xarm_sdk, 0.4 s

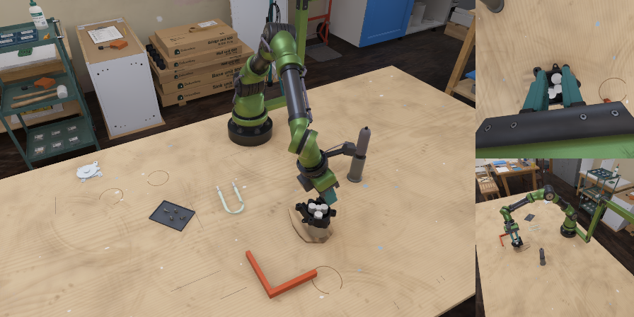R 495 -26 133, 3 40 -91, 100 -6 1, 24. Camera 960 -464 783, -70 30 -65, 42 90 -4
arm.set_servo_cartesian([494.7, -25.7, 133.0, 179.5, -23.8, 86.9])
arm.set_gripper_position(214)

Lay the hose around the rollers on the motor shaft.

arm.set_servo_cartesian([493.0, -27.6, 135.9, 180.2, -23.4, 86.2])
arm.set_gripper_position(250)
